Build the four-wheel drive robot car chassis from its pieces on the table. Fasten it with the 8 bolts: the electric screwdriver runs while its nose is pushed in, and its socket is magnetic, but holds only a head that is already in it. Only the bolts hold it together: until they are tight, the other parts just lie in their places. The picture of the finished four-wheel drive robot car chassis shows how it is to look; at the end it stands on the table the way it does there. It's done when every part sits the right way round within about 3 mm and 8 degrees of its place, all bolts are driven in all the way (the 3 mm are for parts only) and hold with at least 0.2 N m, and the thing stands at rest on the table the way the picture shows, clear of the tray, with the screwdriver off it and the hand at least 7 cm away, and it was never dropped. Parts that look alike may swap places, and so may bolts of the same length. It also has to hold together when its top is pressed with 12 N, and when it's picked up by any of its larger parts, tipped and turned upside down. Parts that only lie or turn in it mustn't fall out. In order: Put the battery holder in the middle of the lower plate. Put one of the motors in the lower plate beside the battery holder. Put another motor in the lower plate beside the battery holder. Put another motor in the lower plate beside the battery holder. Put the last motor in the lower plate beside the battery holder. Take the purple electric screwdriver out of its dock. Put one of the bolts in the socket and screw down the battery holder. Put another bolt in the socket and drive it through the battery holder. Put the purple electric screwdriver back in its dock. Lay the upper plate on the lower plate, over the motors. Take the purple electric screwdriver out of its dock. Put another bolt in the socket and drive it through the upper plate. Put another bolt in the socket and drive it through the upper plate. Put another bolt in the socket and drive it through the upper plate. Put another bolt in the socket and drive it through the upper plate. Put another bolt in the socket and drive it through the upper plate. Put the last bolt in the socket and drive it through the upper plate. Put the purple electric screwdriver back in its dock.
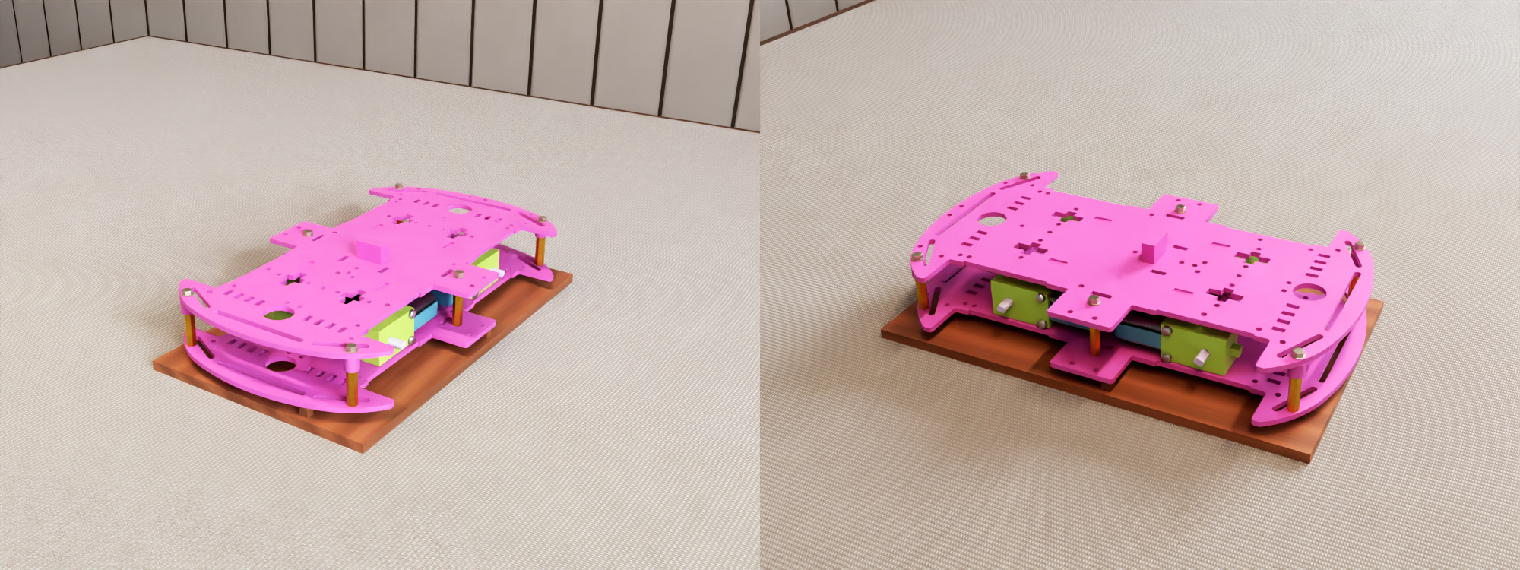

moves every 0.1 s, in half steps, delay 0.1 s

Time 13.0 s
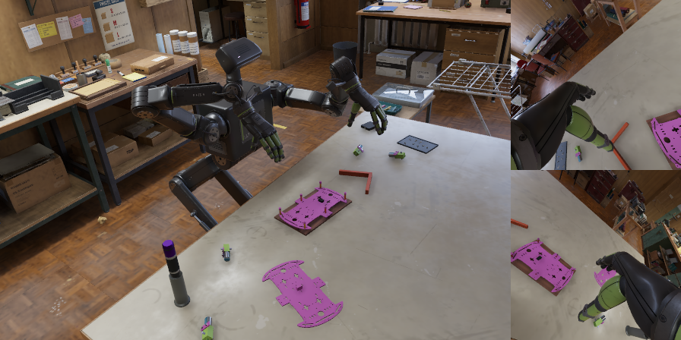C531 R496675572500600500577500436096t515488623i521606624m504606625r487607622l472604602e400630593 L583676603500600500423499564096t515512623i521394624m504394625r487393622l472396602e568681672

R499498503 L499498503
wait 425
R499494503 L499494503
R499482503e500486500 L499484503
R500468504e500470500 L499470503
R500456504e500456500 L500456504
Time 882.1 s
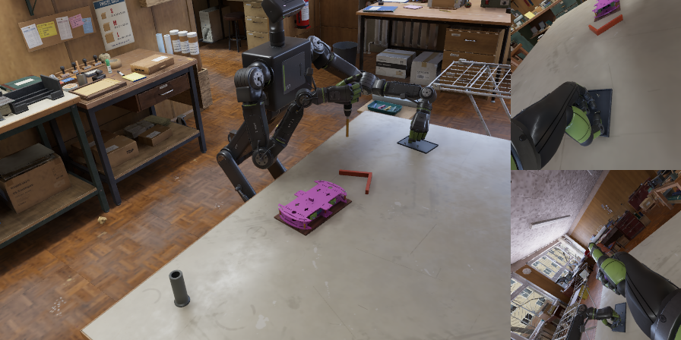C531 R590658662582496556556493418000t567595580i521543575m505541574r489539573l472541573e492724652 L658748699481598507537500593002t518466605i519441607m506457574r490460565l479461559e619697759

Lm500500497r500500497
Li500503499m500500497r500500497l501499498
Lt500498500m500500497l501499498
L497506502t500498500i500502500m500500497r500500497l500500498
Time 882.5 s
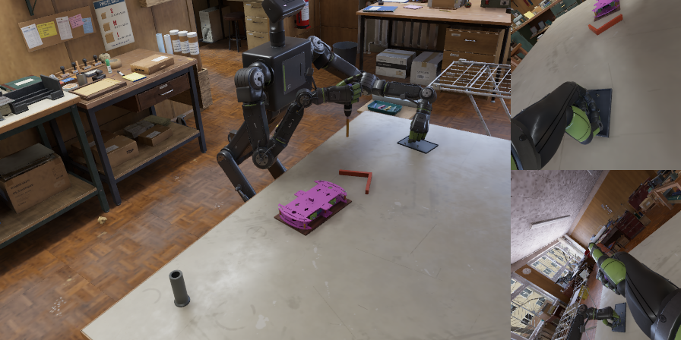C531 R591658662582496556556493418000t567595580i521543575m505541574r489539573l472541573e492725652 L658748699481598507537500593000t518460603i519446605m506457569r490460562l479460556e619697759

Lm500500497r500500497l500500498
Lt500498500i500503500m500500497l500500498
L497508502m500500497r500499497l500499498
Lt500497500m500500497l500499498
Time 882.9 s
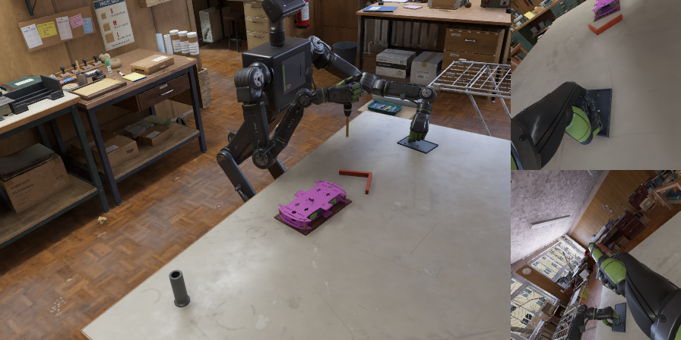C531 R590658662582496556556493418000t567595580i521543575m505541574r489539573l472541573e492725652 L658748699481598507537501593000t518460604i519446605m507457566r490460559l479460553e619697759

Lm500499498
Lr500499499l500499499
L497508502m500498499l500499499
Lr499498499
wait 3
Le492510488
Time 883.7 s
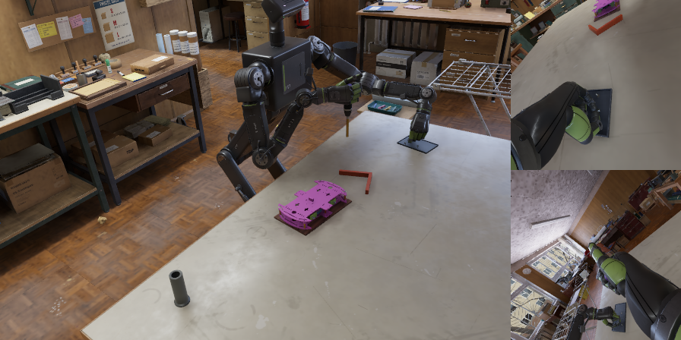C531 R590658662582496556556493418000t567595580i521543575m505541574r489539573l472541573e492724652 L658748699481598507537501593000t518460604i519446606m507455563r490457556l478458551e619697759

hold
L497504502i500503499
L497496502
L498488504t500497499
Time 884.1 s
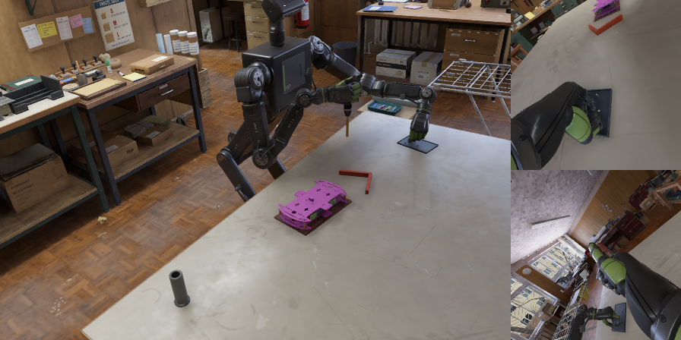C531 R590658662582496556556493418000t567595580i521543575m505541574r489539573l472541573e492724652 L658748699481598507537500593000t518459604i519446606m507455563r490457556l478458551e618698758

L498480504i501504498
L497480502t501496498i501505498
hold
hold
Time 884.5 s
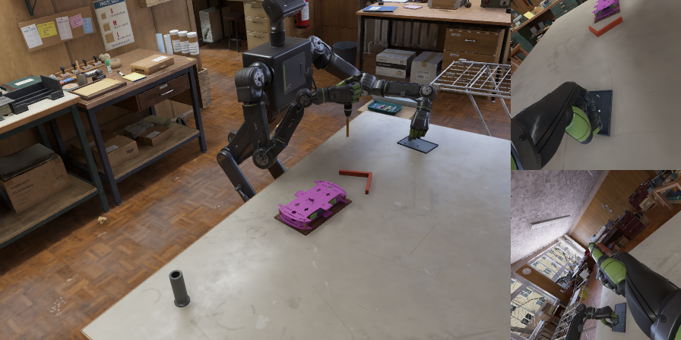C531 R591658662582496556556493418000t567595580i521543575m505541574r489539573l472541573e492725652 L658746699481598508537500593000t518459605i519446606m507455563r490457556l478458551e618698759

Lt500496498
hold
hold
L497496499
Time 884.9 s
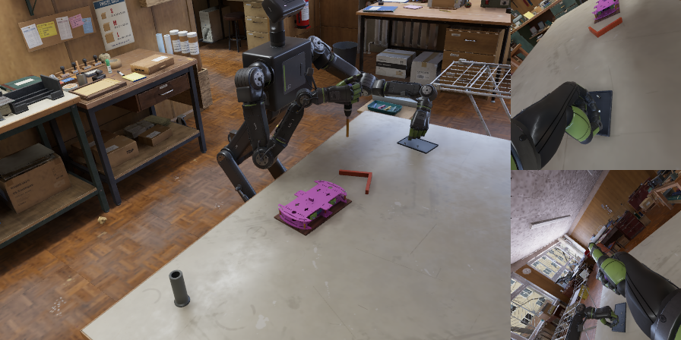C531 R591658662582496556556493418000t567595580i521543575m505541574r489539573l472541573e492725652 L658745699481598508537500593000t518460605i519447607m507455563r490457556l478458551e618698759

hold
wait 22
R498496497500500500500 L498492501501498502500
R500492488502502499500e500496488 L500484500499496503500
R501486476507504496500e500494481 L500468500499492506500
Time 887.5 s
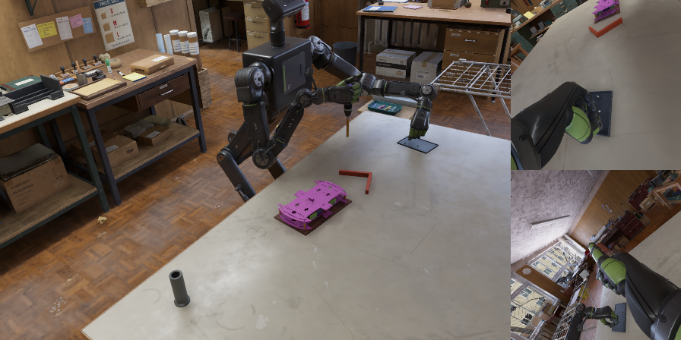C531 R591658662582496556556493418000t567595580i521543575m505541574r489539573l472541573e492724652 L658745699480598508537500593000t518460605i519447607m507455563r490457556l478458551e618698759

R505478459510504494500 L499450498499486510500
R506474442515506490500e506492475 L494434494499478517500
R505472426520510487500 L483424485499470524500
R500474415522510486500 L468432468498466527500
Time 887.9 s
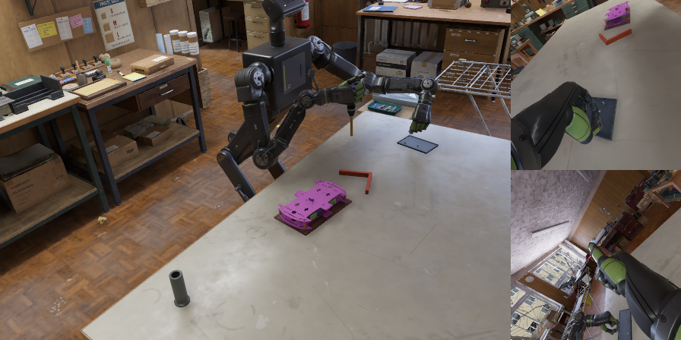C531 R592654653584487553553496415000t567595580i521543575m505541574r489539573l472541573e493723647 L658735699472596505526503596000t518460605i519447607m507455563r490457556l478458551e619696760

R492474410524510485500 L448458448498468527500
R481478408524512485500e496498493 L434482433497470525500
R475484405525512484500 L429494429499470524500
R469490406525510487500 L431496428498470523500
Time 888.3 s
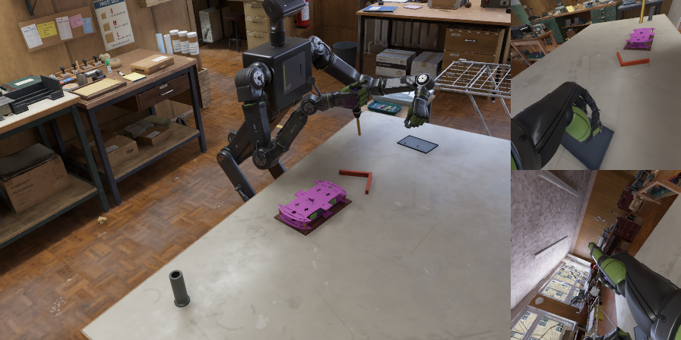C531 R592649636585471544547505412000t567595580i521543575m505541574r489539573l472541573e493722646 L649725690455589496504507600000t518460605i519447607m507455563r490457556l478458551e615701760

R465494411523510488500 L433494429498472523500t501496498
R461498416522512486500 L432494427498472523500
R456502419522510486500e477502501 L431496425498470523500
R455504429520508487500 L431494428498470523500
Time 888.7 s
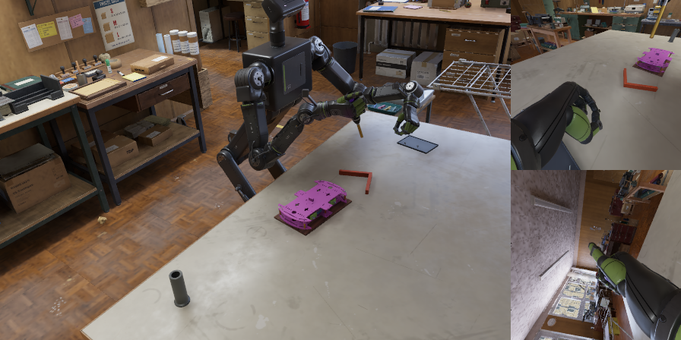C531 R584647612583453529541517410000t567595580i521543575m505541574r489539573l472541573e489722645 L631724671441579482478506597000t518460605i519447607m507455563r490457556l478458551e607710756

R458506441517508489500 L431492428496472524500
R466504458512506492500 L433492431496472524500
R478500473507504496500 L434494433498470523500e454526477
R489496486504502500500 L433494431498470523500e472516489
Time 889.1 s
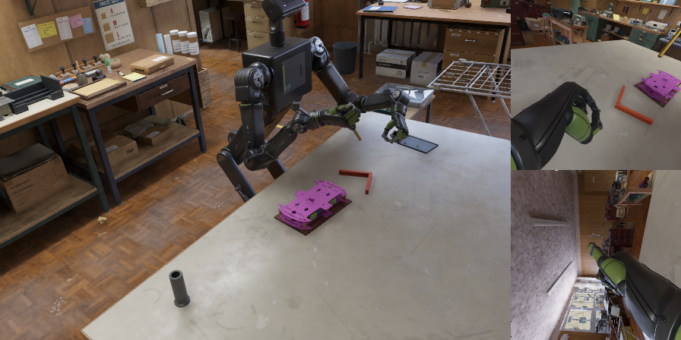C531 R575648598580443518538525411000t566595580i521543575m505541574r489539573l472541573e483722645 L616723655434567467457502590000t518460605i519447607m507455563r490457556l478458551e596717750

R496496498503502501500 L432492434498472523500e487508499
R499496503502502499500 L434492440498474520500e492504498
L442494449497476518500e494502494
L453496459498482515500e496500493
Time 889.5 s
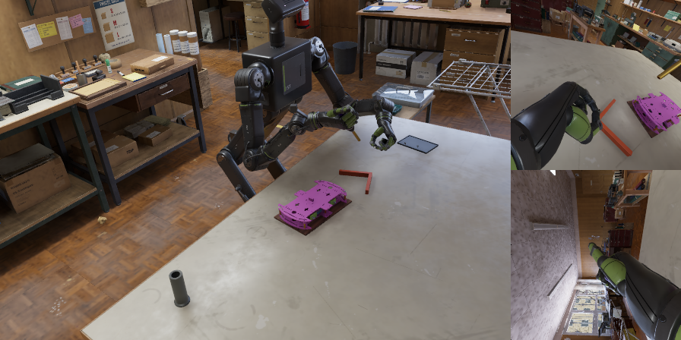C531 R573648596580442515537527411000t566595580i521543575m505541574r489539573l472541573e484723646 L603721641432557454441494580000t518460605i519447607m507455563r490457556l478458551e592719748

L467496474499488510500e496500493
L483496487499492506500
R500496504 L493498497
L498498501
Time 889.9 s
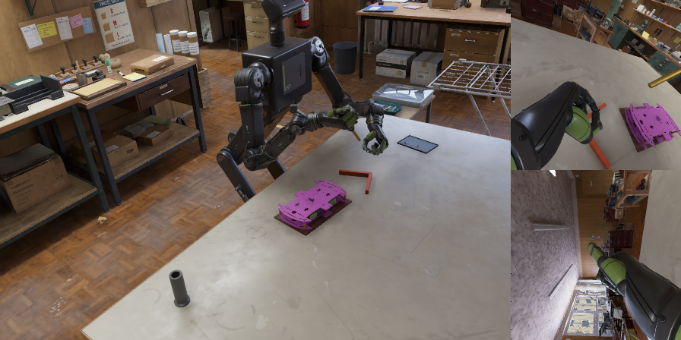C531 R573648596580441515537527411000t566595580i521543575m505541574r489539573l472541573e484723646 L594721632433550445432489572000t518460605i519447607m507455563r490457556l478458551e590720747

hold
hold
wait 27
R500500504 L499498503500502500500e515494502
R504506507 L499498503501504502500
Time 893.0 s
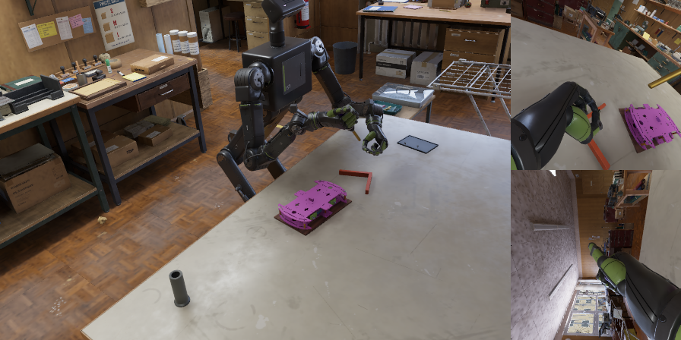C531 R573648596580441515537527411000t566595580i521543575m505541574r489539573l472541573e484723646 L593721632433549444431489572000t518460605i519447607m507455563r490457556l478458551e590720747

R510514512 L501498502505508504500
R513520517 L500498500507512507500e527482490
R519528523 L501500502509516511500
R524536527 L499498503511520514500
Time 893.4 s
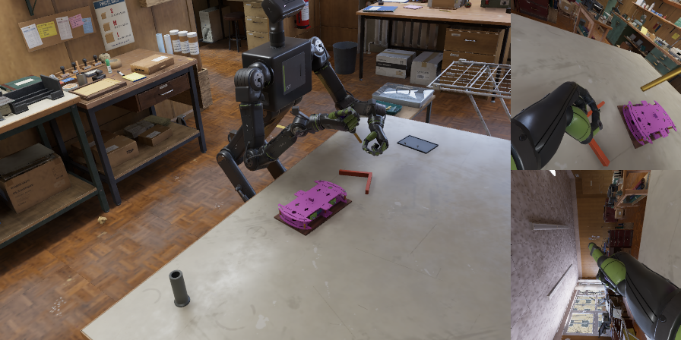C531 R575651598580441515537527411000t566595580i521543575m505541574r489539573l472541573e484724649 L593721632429549450436484575000t518460605i519447607m507455563r490457556l478458551e595717746

R524540527 L499498503511522514500
R522542527 L500498500511522514500e529470472
R515532524500498500500 L500498500510520512500
R513524520 L501498502508516509500
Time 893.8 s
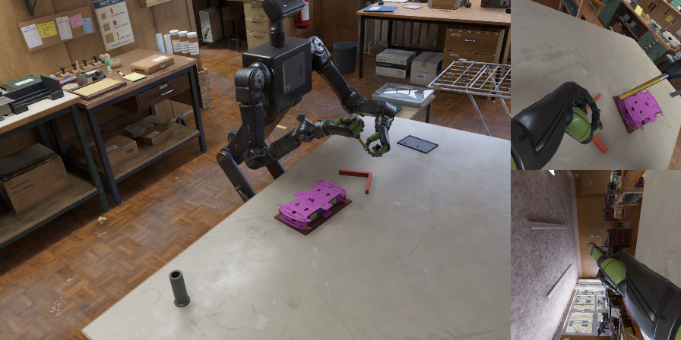C531 R580661603580441515537527411000t566595580i521543575m505541574r489539573l472541573e484726656 L593721632417544466451471582000t518460605i519447607m507455563r490457556l478458551e601712741

R510518520 L499498503506510506500
R509516518 L499498503502506503500
R507510515
R506506510
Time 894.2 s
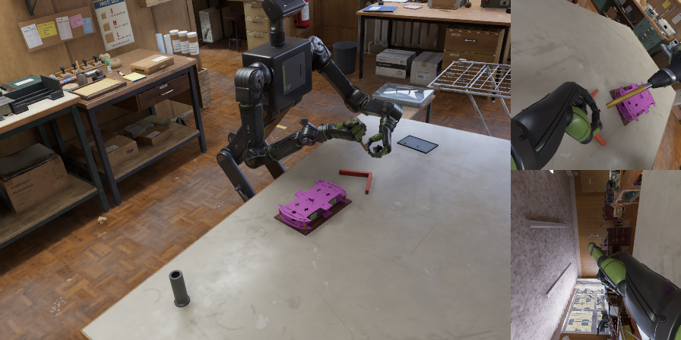C531 R583666607580441516537527411000t566595580i521543575m505541574r489539573l472541573e483727659 L593721633412541476460465585000t518460605i519447607m507455563r490457556l478458551e603709737

L499496503
hold
hold
R499496503
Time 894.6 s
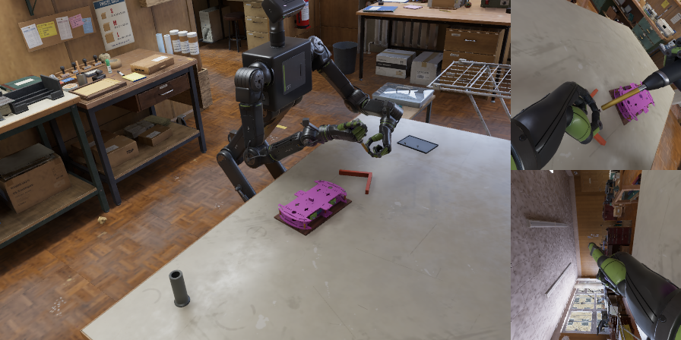C531 R584667608580441516537527411000t566595580i521543575m505541574r489539573l472541573e483727660 L593721633412541476461465585000t518460605i519447607m507455563r490457556l478458551e603709737

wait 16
Lt501495498
hold
hold
hold
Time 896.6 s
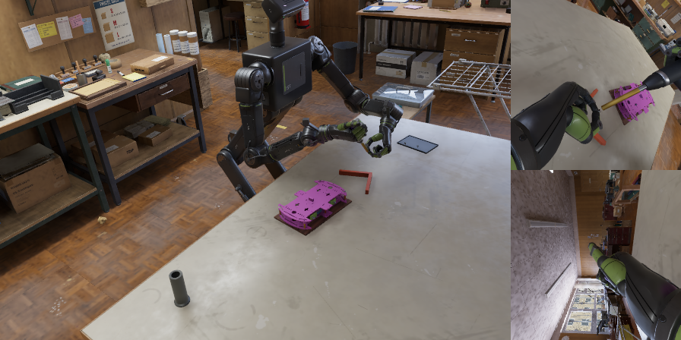C531 R584667608580441516537527411000t566595580i521543575m505541574r489539573l472541573e483727660 L593721633412541476461465585000t518459605i519447607m507455563r490457556l478458551e603709737

hold
L499496498500502500500
L498494497501502502500
L497492495501502502500
L498492497
L499492498499498498500
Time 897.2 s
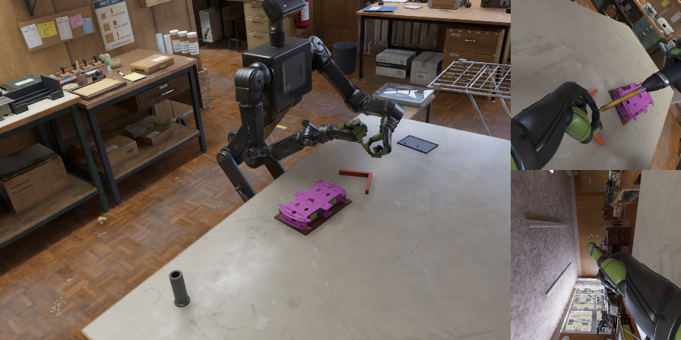C531 R584667608580442516537527411000t566595580i521543575m505541574r489539573l472541573e483727660 L593720632411540477462464585000t518459605i519447607m507455563r490457556l478458551e603708736

L497496499498494497500
L498496501497492495500
L499496503496492493500
L499496503
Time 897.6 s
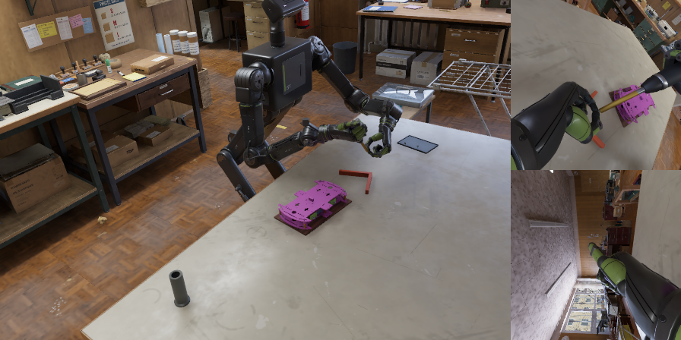C531 R584667608580442516537527411000t566595580i521543575m505541574r489539573l472541573e483727660 L593719631413542474458466584000t518459605i519447607m507455563r490457556l478458551e603709737

L499496503502504503500
L498496501505512508500
L497498499508516512500
L497498499508514509500
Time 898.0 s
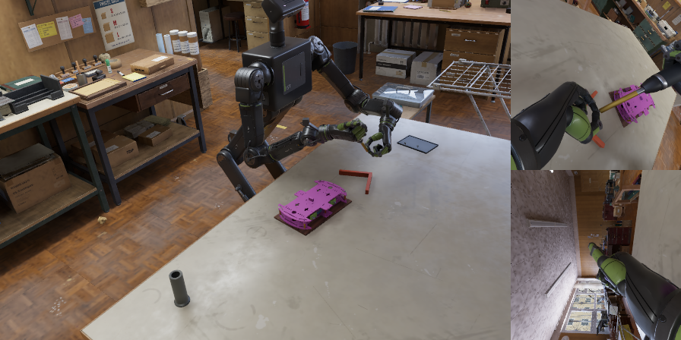C531 R584667608580442516537527411000t566595580i521543575m505541574r489539573l472541573e483727660 L593719632412541476460465585000t518459605i519447607m507455563r490457556l478458551e603708736

L497498499505510504500
L499496498500504500500
L500496500496494498500
L501496502494490494500
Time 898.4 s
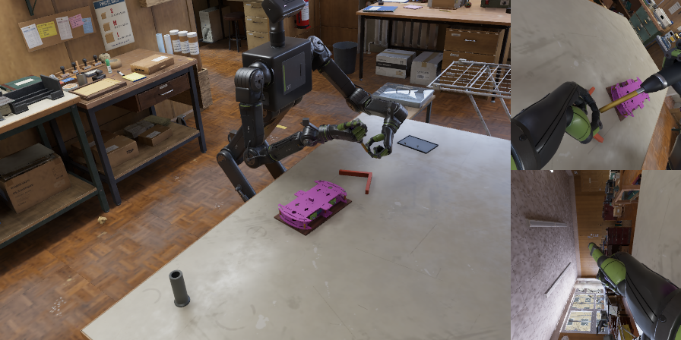C531 R584667608580442516537527411000t566595580i521543575m505541574r489539573l472541573e483727660 L592719632409538484469460586000t518459606i519447607m507455563r490457556l478458551e604705732

L498496504496492493500
L498494504497494495500
hold
L499498503
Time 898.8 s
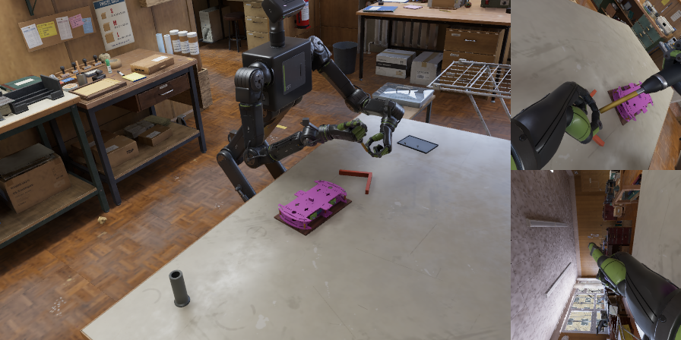C531 R584667608580442516537527411000t566595580i521543575m505541574r489539573l472541573e483727660 L593719632412541477462464585000t518459605i519447607m507455563r490457556l478458551e603707735

L500502504
L502506506
L504506507
L504504507
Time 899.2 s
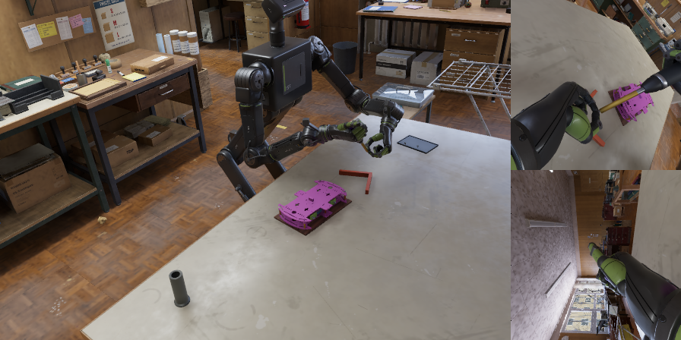C531 R584667608580442516537527411000t566595580i521543575m505541574r489539573l472541573e483727660 L593720632412541477461464585000t518459606i519447607m507455563r490457556l478458551e603708736

hold
hold
hold
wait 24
L498496501501502502500
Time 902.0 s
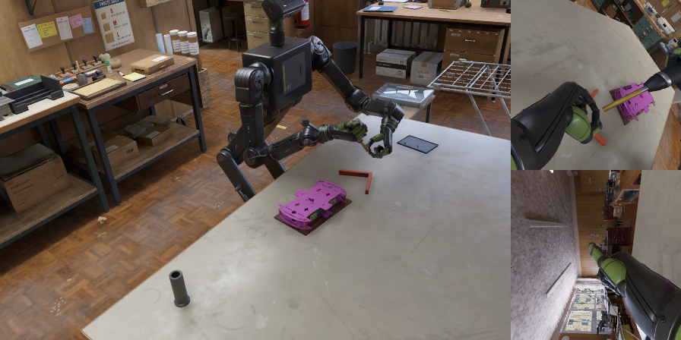C531 R584667608580441516537527411000t566595580i521543575m505541574r489539573l472541573e483727660 L594721633412541477461464585000t518459606i519447607m507455563r490457556l478458551e603708736

L496492500502504503500
L494490499502504503500
L493492500
L494494502499500498500
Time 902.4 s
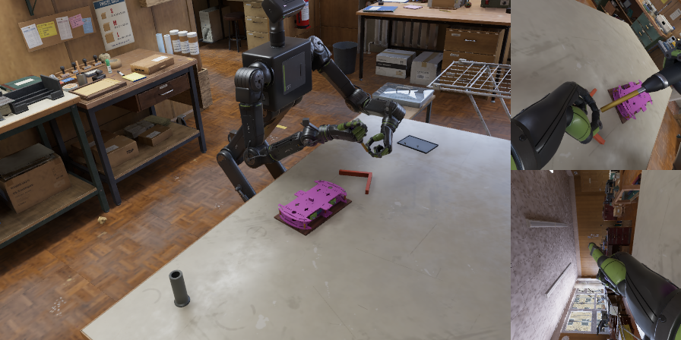C531 R584667608580442516537527411000t566595580i521543575m505541574r489539573l472541573e483727660 L593720632410539480464462585000t518459606i519447607m507455563r490457556l478458551e604707735

L496494500498496497500
L498496501497492495500
L497498502494490494500
L497498502498496497500
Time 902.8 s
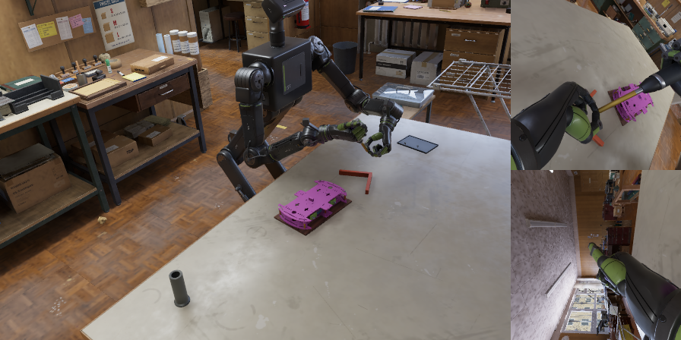C531 R584667608580442516537527411000t566595580i521543575m505541574r489539573l472541573e483727660 L592719632412541475460465585000t518459606i519447607m507455563r490457556l478458551e603708736

L498498501502504503500
L499500498505512508500
L501500497508516509500t501495497
L502498499508514509500
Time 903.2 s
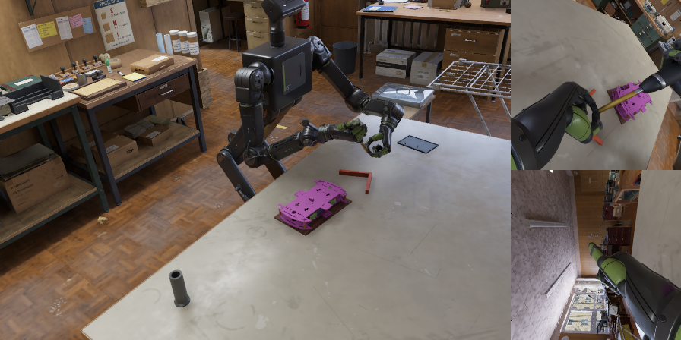C531 R584667608580442516537527411000t566595580i521543575m505541574r489539573l472541573e483727660 L592719632410539480465462586000t518459606i519447607m507455563r490457556l478458551e603707735

L501496502504510507500
L499494506501502502500
L499494506497494495500
L498496504495490492500
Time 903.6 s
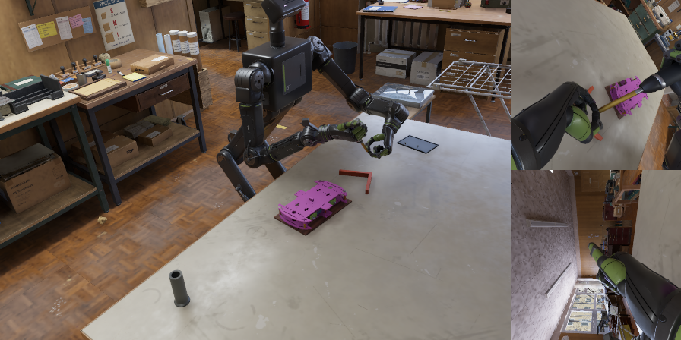C531 R584667608580442516537527411000t566595580i521543575m505541574r489539573l472541573e483727660 L592719632408537486470459586000t518459605i519447607m507455563r490457556l478458551e604705731

L497496502494492494500
L497498502496494498500
hold
L499498503
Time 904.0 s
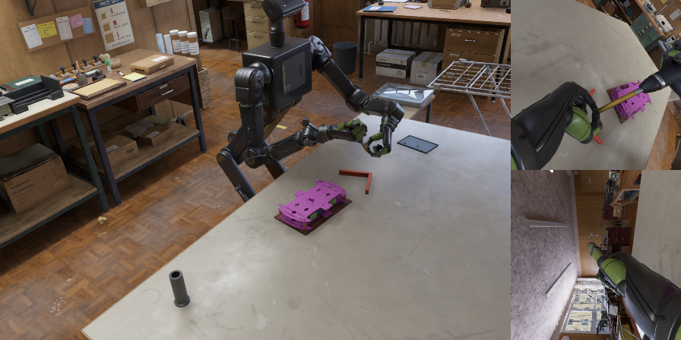C531 R584667608580442516537527411000t566595580i521543575m505541574r489539573l472541573e483727660 L592719632410539479464463585000t518459605i519447607m507455563r490457556l478458551e604707734

L502502506
L503506508
L504508507
L504506507
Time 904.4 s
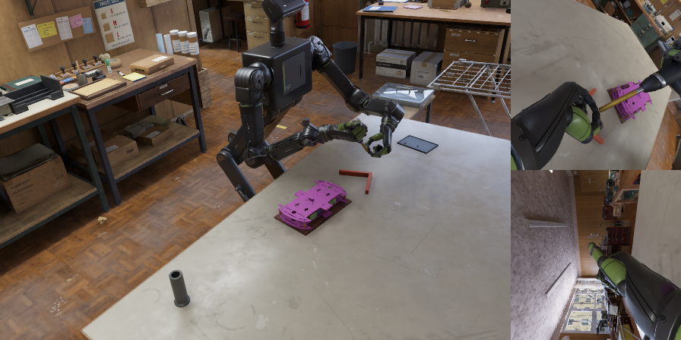C531 R584667608580441516537527411000t566595580i521543575m505541574r489539573l472541573e483727661 L593720633410539479464463585000t519459606i519447607m507455563r490457556l478458551e604707735

L500502504
Lt500496498
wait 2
Li501504499
hold
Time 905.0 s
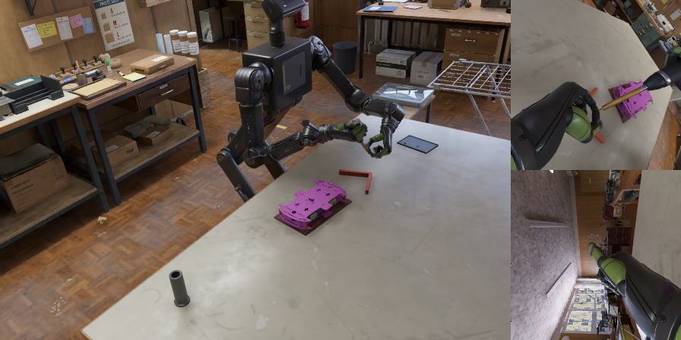C531 R584667608580441516537527411000t566595580i521543575m505541574r489539573l472541573e483727660 L593721633410539479464463585000t519458605i519448606m507455563r490457556l478458551e603708735

Lt500496498
Lt500495497i500504498
hold
hold
hold
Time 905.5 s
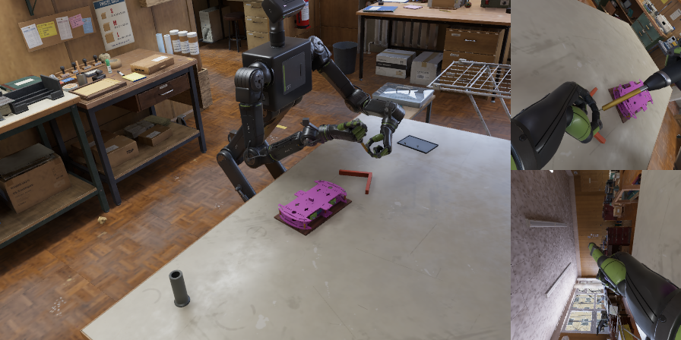C531 R584667608580442516537527411000t566595580i521543575m505541574r489539573l472541573e483727660 L593721633410539479464463585000t518459606i519449607m507455563r490457556l478458551e603708735

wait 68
L499498503t500496498i501503499m500501501r500500501l500500501
Lt500501499i500498500m500501505r500501502
Lt499507500i499492501m500501508r500502505l501501504
L498498501t499509501i498490501m500502508r500502509l501502505
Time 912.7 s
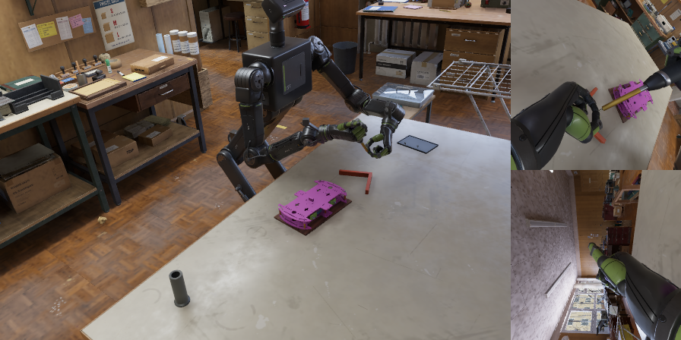C531 R584667608580442516537527411000t566595580i521543575m505541574r489539573l472541573e483727660 L593721633410539479464463585000t518459606i520448607m507456564r490458557l478458552e603708736

Lm500501507
Lt500504501m500500502
Lm500500502l500500502
Lm500499501
L504496502l500500502
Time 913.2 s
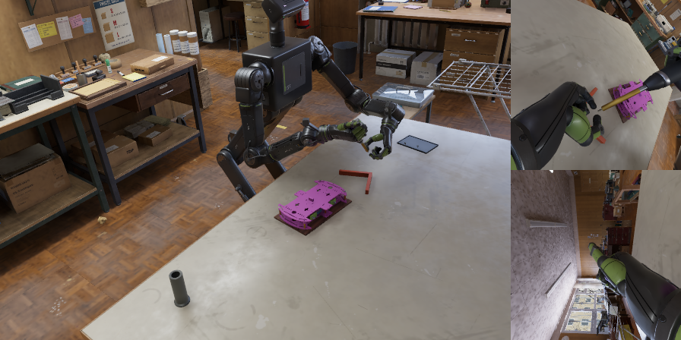C531 R584667608580442516537527411000t566595580i521543575m505541574r489539573l472541573e483727660 L593721633410539479464463585005t518467607i518438608m507457573r490460566l478460557e603708735

L512492504
R497492499 L525486510
R493484493 L538480519
R485472484 L537480521497506495500l501501501
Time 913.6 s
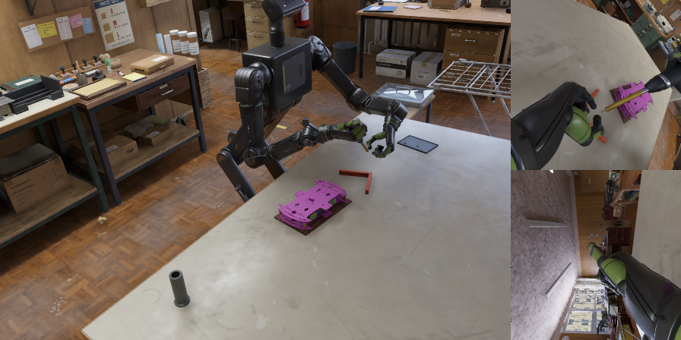C531 R584667608580441516537527411000t566595580i521543575m505541574r489539573l472541573e483727660 L597719634410539479464463585005t517468607i518438608m507456574r490460566l478460559e605707735

R474458474498500504500e490488459 L525482520493516485500
R462444463493500507500 L511486514489524476500
R450436451486500511500 L505488511485532469500
R444432446483500513500 L501490509483536466500
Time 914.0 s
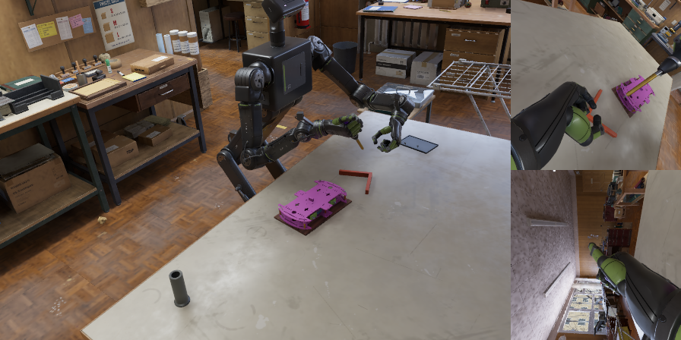C531 R577657600582445518537525410000t566595580i521543575m505541574r489539573l472541573e481725651 L602716638414550488472473592005t518468607i518438608m507456574r490460566l479461560e609703736

R439430442481500515500 L498490508485536465500
R438434440482500516500 L499492513485538465500
R438442440479500518500 L498492515483538466500
R446462449479500516500e395390436 L498492515485532469500
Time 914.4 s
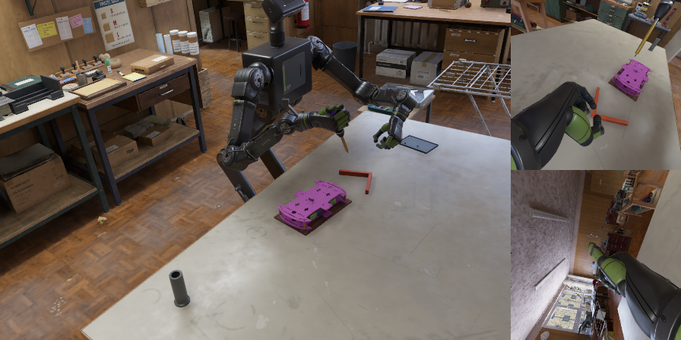C531 R564644587587458525534516407000t566595580i521543574m505541574r489539573l472541573e464710630 L603716640429571504494490599005t518468607i518438608m507456574r490460566l479461560e612698732

R459488462484502512500 L499494513490522478500
R469508474489502509500 L499494510492518484500
R473512477489500509500 L498496508491516487500
R473514472489500509500e458446494 L496496509493516485500
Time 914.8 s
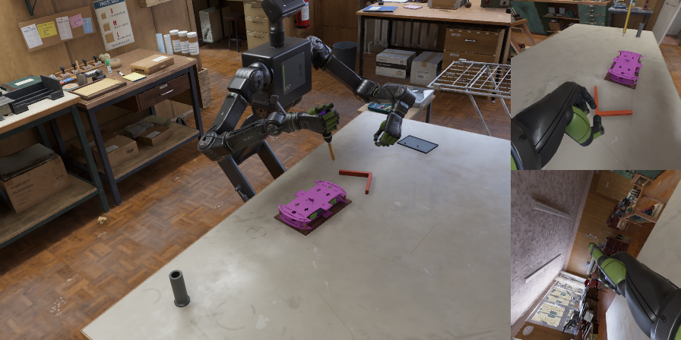C531 R556643579591469529533509406000t566595580i521543574m505541574r489539573l472541573e445690621 L603715643443582508511497599005t518468607i518438608m507456574r490460566l479461560e613695732

R465530463489502512500 L496494512490522478500e511488502
R457556459485500514500 L496494517486530471500
R454568458481498515500 L495494518484536467500
R457572459479498516500 L496496519483538466500
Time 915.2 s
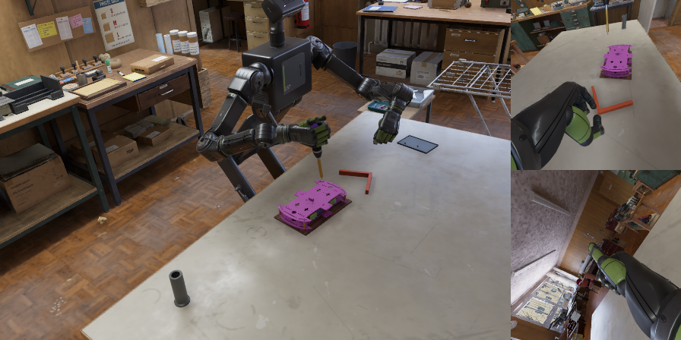C531 R547653570593480531532503405000t566595580i521543574m505541574r489539573l472541573e443693624 L603715645461591510530502595005t518468607i518438608m507456574r490460566l479461560e615694733

R461566461481500515500 L496494519483536466500
R463562464483500513500 L493494519484534467500
R473556472488500510500r500500496 L493494519486532471500
R485550484493500507500 L494494516489526476500
